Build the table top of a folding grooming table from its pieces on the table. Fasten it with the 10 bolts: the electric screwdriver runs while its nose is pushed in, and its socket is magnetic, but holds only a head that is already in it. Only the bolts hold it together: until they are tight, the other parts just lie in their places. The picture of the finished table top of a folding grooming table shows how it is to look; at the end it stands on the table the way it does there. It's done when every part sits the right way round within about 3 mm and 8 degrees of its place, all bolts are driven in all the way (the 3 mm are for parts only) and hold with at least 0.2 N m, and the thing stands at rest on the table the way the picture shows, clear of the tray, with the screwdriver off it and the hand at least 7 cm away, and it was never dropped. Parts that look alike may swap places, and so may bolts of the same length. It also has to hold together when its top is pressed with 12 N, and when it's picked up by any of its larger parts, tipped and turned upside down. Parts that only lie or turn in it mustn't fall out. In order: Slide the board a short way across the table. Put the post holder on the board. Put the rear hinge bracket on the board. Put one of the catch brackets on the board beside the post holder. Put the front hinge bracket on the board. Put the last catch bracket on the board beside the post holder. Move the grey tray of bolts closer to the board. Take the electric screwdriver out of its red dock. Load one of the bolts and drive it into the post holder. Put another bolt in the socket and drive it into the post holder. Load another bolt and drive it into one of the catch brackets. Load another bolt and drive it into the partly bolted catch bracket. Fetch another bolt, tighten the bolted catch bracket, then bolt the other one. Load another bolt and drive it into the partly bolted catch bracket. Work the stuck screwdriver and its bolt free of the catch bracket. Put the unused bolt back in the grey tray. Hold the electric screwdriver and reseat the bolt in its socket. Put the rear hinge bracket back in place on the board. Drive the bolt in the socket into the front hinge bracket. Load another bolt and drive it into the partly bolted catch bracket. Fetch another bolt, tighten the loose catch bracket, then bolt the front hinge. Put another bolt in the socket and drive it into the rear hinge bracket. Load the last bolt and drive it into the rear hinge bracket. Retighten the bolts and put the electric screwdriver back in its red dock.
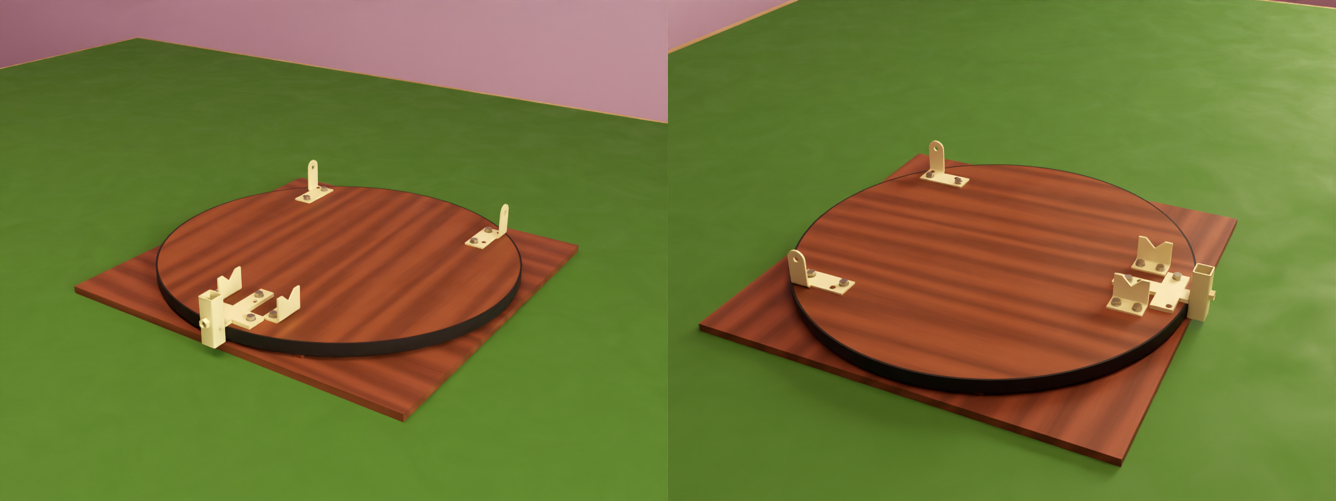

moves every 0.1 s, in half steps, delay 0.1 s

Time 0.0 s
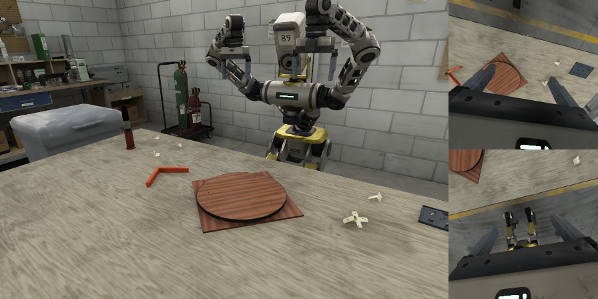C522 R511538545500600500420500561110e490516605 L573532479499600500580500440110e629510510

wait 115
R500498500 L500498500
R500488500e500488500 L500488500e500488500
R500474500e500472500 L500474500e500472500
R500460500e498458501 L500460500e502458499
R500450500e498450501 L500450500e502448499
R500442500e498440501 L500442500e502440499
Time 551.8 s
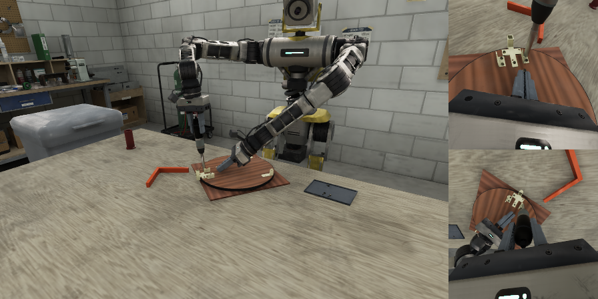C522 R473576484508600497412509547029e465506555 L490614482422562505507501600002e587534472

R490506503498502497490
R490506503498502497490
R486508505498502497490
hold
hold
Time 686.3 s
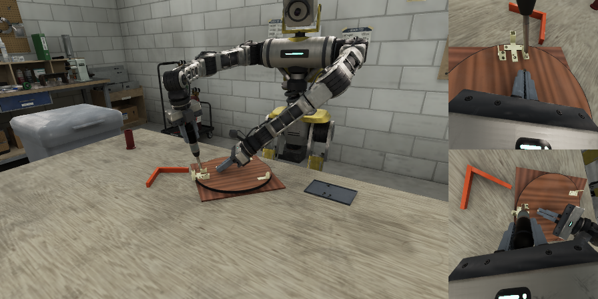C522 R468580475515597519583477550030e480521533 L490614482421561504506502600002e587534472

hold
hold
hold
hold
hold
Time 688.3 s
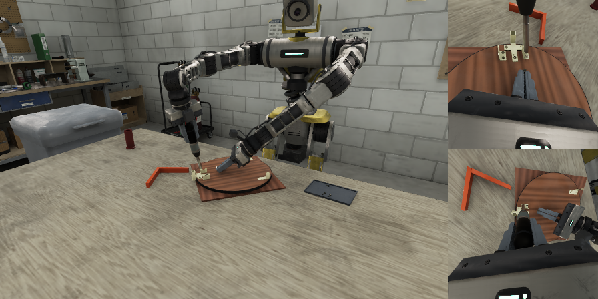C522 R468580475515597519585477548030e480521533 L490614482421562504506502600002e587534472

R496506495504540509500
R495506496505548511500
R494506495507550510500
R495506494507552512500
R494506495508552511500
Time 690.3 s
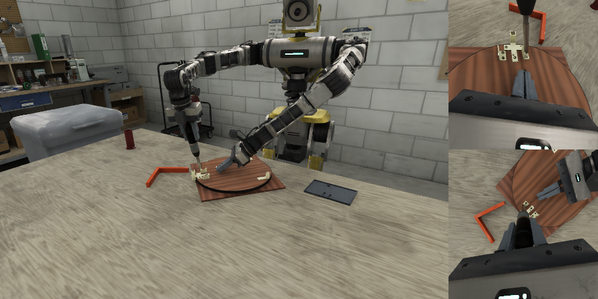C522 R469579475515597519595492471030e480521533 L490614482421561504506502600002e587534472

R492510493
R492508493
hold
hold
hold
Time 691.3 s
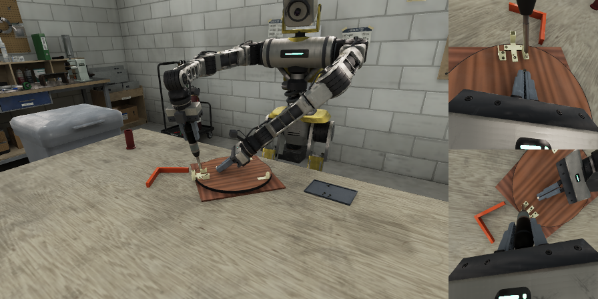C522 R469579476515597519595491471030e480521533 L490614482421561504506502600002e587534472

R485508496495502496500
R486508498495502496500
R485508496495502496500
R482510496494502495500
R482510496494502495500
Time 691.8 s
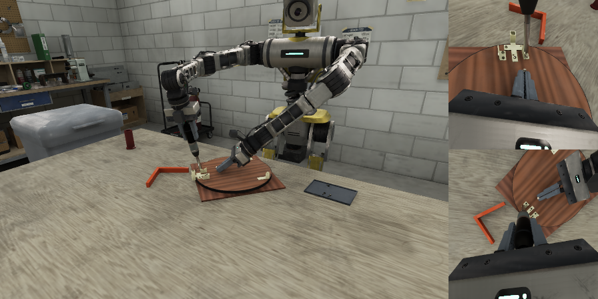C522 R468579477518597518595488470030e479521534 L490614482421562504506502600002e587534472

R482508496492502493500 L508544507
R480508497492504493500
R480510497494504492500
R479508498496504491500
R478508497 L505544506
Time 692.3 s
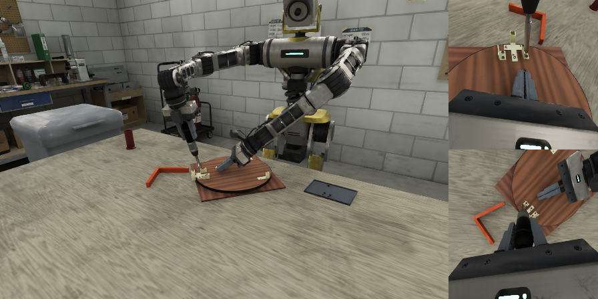C522 R467579477520597514594485470030e476522537 L490614482421561504506502600002e588535472

R479508495496504491500
hold
R495508496502500499500 L495506496502500499500
hold
hold
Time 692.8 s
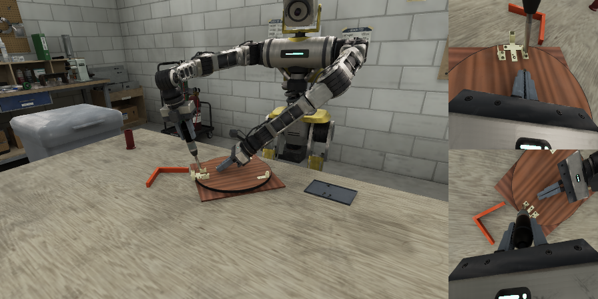C522 R466579477521597515594484470030e477522537 L490614482421561504506501600002e588534472

hold
R495508496
R495506496
hold
hold
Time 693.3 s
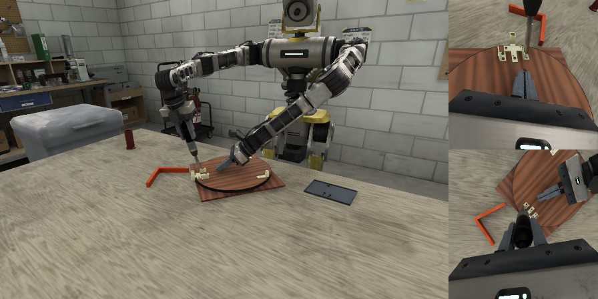C522 R466579478522596517594484470029e477521536 L489614481421561504506501600002e587534472

hold
hold
hold
hold
hold
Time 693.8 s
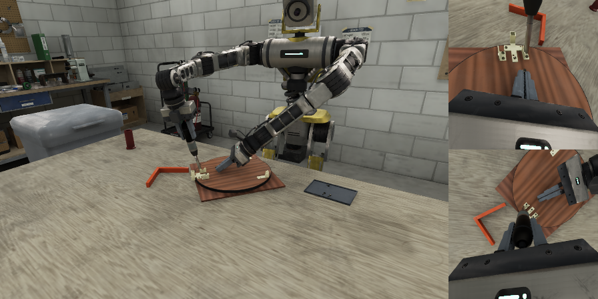C522 R466579478522596517594484470030e478521536 L489614481421561504506501600002e587534472

hold
hold
hold
hold
hold
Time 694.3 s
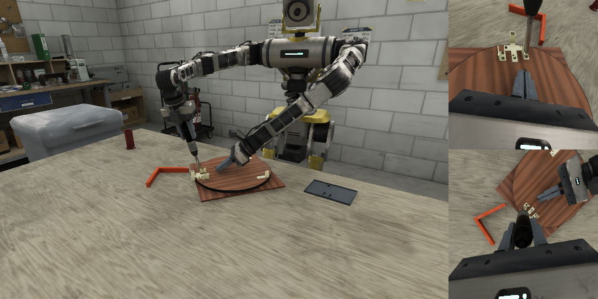C522 R466579478522596517594484470030e477521536 L489614481421561504506501600002e587534472

hold
R492508496495502496500
R489508498492502496500
R489508498491502494500
R489510498
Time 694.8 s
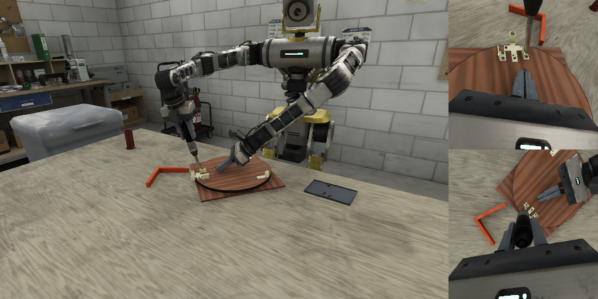C522 R466579478522596516594483470030e477521536 L489614481421561504506501600002e587534472

R489510498494502495500
R488510501494502492500
R487510502492504493500
R488510501492504493500
R487510499492502493500
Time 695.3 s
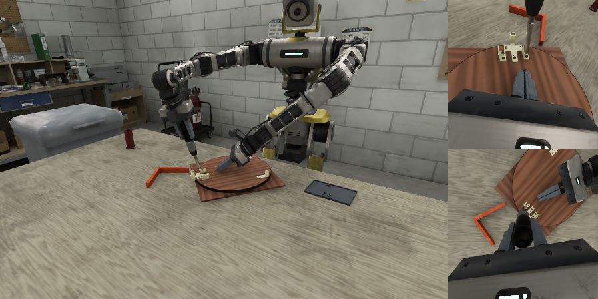C522 R464579479525596513593480470030e475522538 L489613481421561504506501600002e587534472

R486510501491502491500
R484510502491504491500
R486510501491504491500
R486512501491504491500
R487512499491502491500
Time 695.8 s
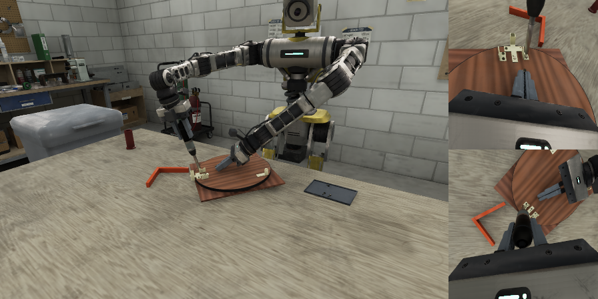C522 R463579479528595510592476469029e474522540 L489613481421561504506501600002e587534472

R487512499492502493500
R487512502493506490500
R485512503
R485512503493506490500
R486512505
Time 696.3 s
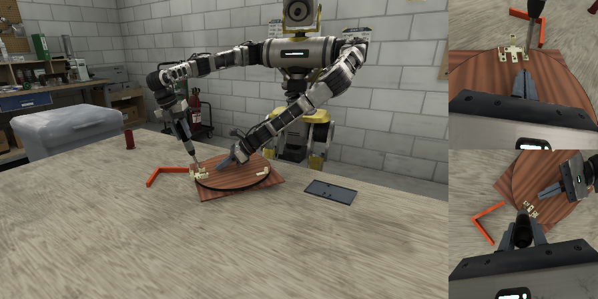C522 R461580480531595506591472471031e473523542 L489612481420560504506501600002e588534472

R486512505496506491500
R489512505499506491500
hold
hold
hold
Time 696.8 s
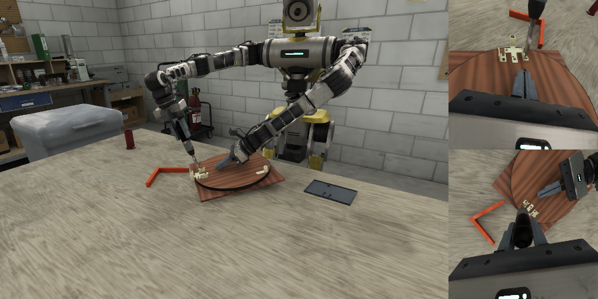C522 R461580480533594503590469469031e472523543 L488612481420560504506501600002e588534472

hold
hold
hold
hold
hold
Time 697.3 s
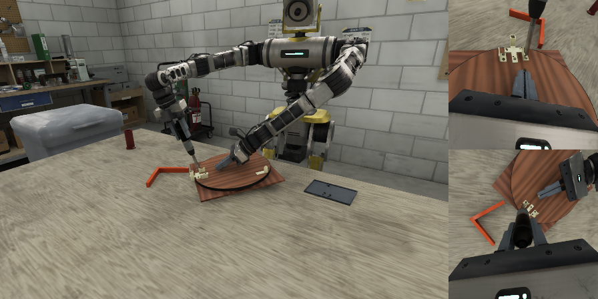C522 R461580480532595504590470469031e471523544 L489612481420559504506501600002e588534471

hold
hold
hold
hold
hold
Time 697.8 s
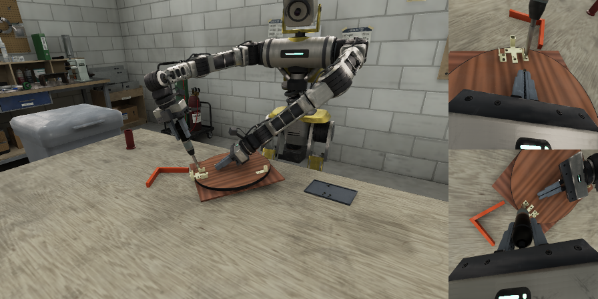C522 R461580480532595504591470470031e472523543 L489612481420560504506501600002e588533472

hold
hold
hold
R488512501496502491500
hold
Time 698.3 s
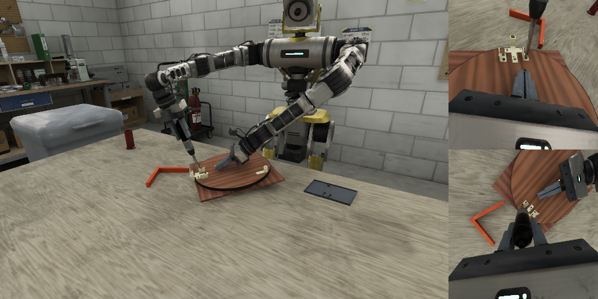C522 R461580480533594504590470469029e472523543 L489612481420560504506501600002e588533472

hold
hold
hold
R492510503
hold
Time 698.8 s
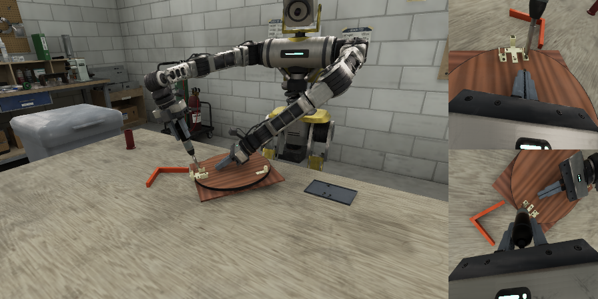C522 R461580480533594504590470469030e472523542 L489612481420560504506501600002e588534472

hold
hold
hold
hold
hold
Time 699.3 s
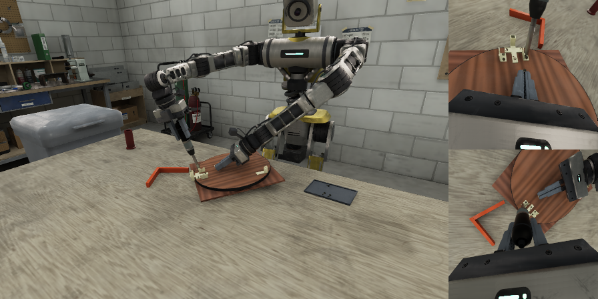C522 R461580480533594504590470469030e472523543 L489612481420560504506501600002e588534472

hold
hold
hold
hold
hold
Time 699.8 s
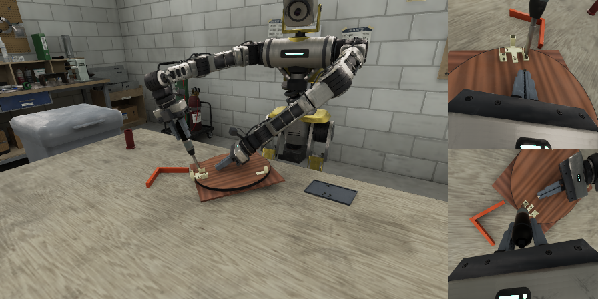C522 R461580480533594504590470469030e472523543 L489612481420560504506501600002e588534472

R491512504
hold
R492510503
hold
hold
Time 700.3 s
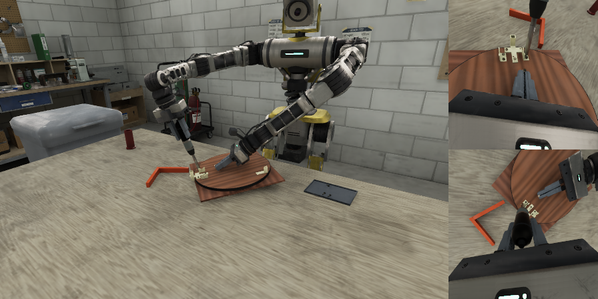C522 R461580480532595504590470469029e472523543 L489612481420560504506501600002e588534471

hold
hold
hold
hold
hold
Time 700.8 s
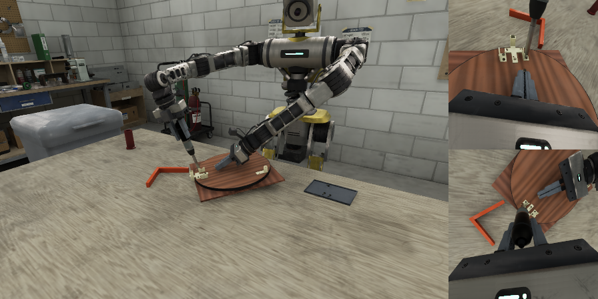C522 R461580480532595504590470469030e472523543 L489612481420560504506501600002e588533472

hold
R492512506
R491510504
hold
hold
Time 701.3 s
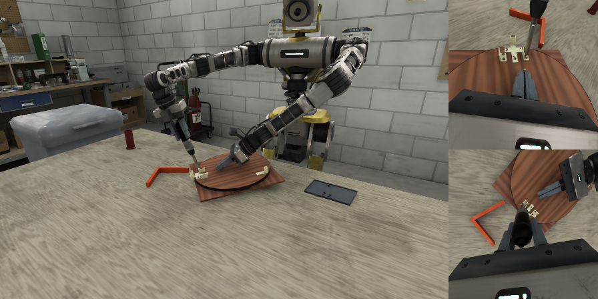C522 R461580480533594504590470469030e472523543 L489612481420560504506501600002e588533472

hold
hold
hold
hold
hold
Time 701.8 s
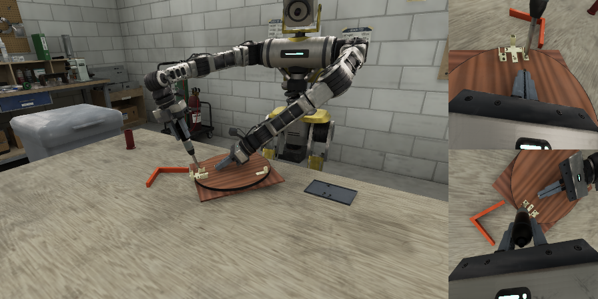C522 R461580480533594504590470469030e472523542 L489612481420560504506501600002e588534472

hold
hold
hold
hold
hold
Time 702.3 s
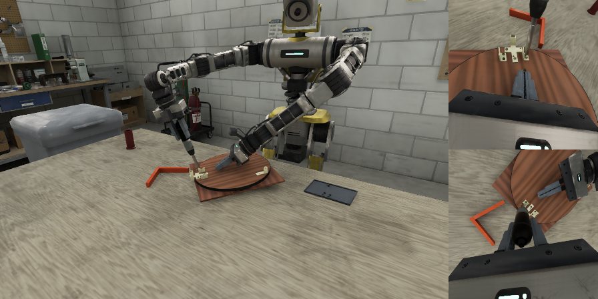C522 R461580480532595504590471469030e472523542 L489612481420560504506501600002e588533472

hold
hold
hold
hold
hold
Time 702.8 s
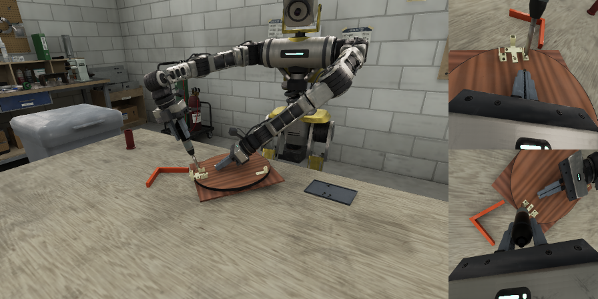C522 R460580480533594504590470469031e472523543 L489612481420560504506501600002e588534472

hold
hold
hold
hold
hold
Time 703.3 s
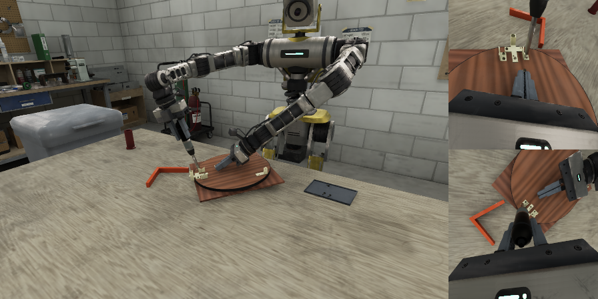C522 R461580480532595504591471469030e472523543 L489612481420560504506501600002e588534472

hold
hold
hold
hold
hold
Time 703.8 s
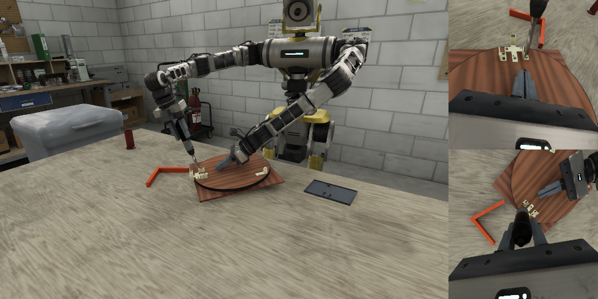C522 R460580480532595504590471469030e472523543 L489612481420560504506501600002e588534472

hold
hold
hold
hold
hold
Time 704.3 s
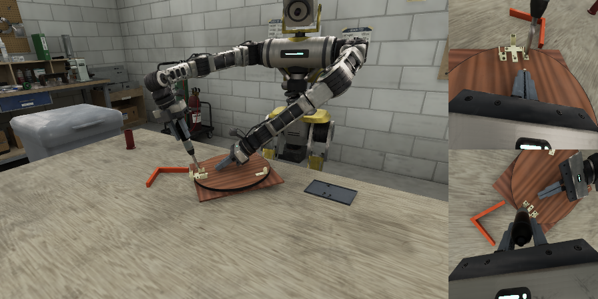C522 R460580480532595505590471469030e472523542 L489612481420560504506501600002e588534472

hold
hold
hold
hold
hold
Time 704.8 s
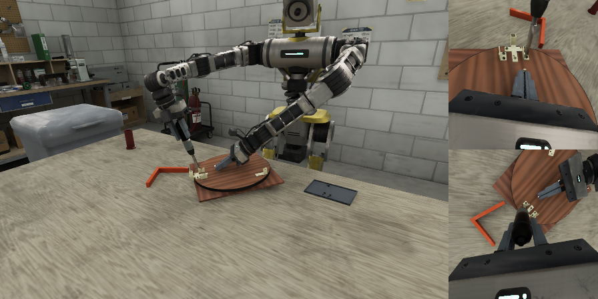C522 R461580480533594505590471469031e473523542 L488612481420560504506501600002e588534472

hold
hold
hold
R492510503
hold
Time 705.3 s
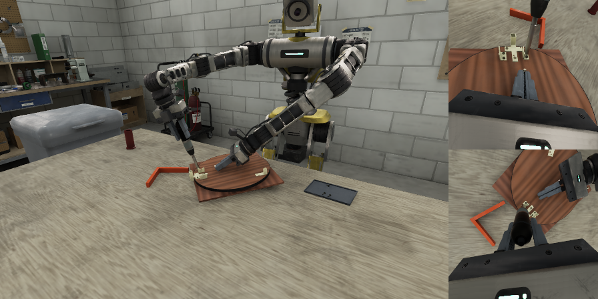C522 R460580480532594505590471469031e472523542 L489612481420560504506501600002e588534472

hold
hold
hold
hold
hold
